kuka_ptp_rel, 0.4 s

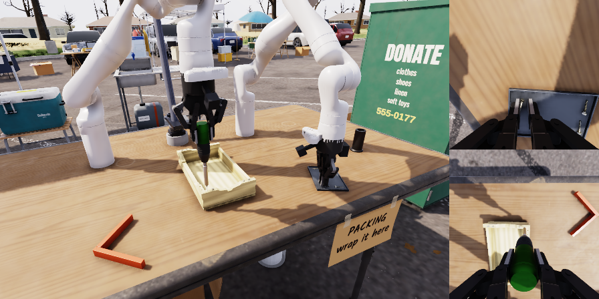R joints 60 47 65 69 -43 89 -2, 528 -44 240, -3 1 -100, 0 -100 -1, 33. L joints -4 48 -6 88 7 44 110, 590 328 32, 0 0 -100, -90 44 0, 12. Camera 1073 -218 460, -83 35 -43, 41 91 -4

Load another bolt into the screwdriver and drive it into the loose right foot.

R: PTP_REL {A1 0.00, A2 0.00, A3 -0.01, A4 0.06, A5 0.00, A6 -0.05, A7 0.03}
R: GRIP(0.4)
L: PTP_REL {A1 -0.52, A2 -0.64, A3 -0.08, A4 1.46, A5 0.13, A6 -0.80, A7 0.24}
